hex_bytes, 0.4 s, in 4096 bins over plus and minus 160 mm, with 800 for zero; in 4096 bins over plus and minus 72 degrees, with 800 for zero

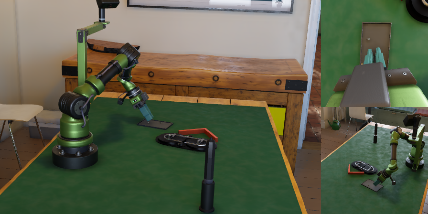R -34 655 2026, 55 83 -10, -17 0 -98, 12. Camera 1449, 1 29 96, 100 -3 0

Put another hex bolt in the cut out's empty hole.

7C280A876800800800DF4
